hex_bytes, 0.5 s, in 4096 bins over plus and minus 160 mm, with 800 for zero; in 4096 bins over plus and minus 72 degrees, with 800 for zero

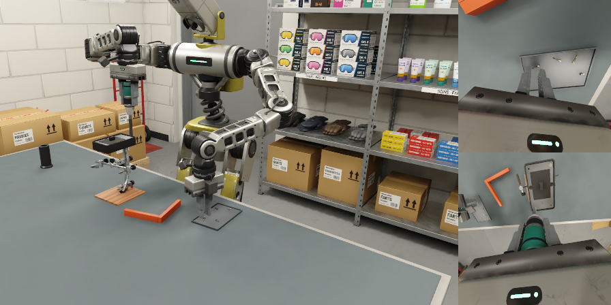R -320 269 1264, -1 100 -1, -88 -1 48, 34. L -63 563 1065, 0 100 0, 78 0 62, 16. Base. Camera 595, 1 33 94, 100 -2 0

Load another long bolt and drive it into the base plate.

800800800800800800FFF7F07E77E08027FDB9AE2B800800800
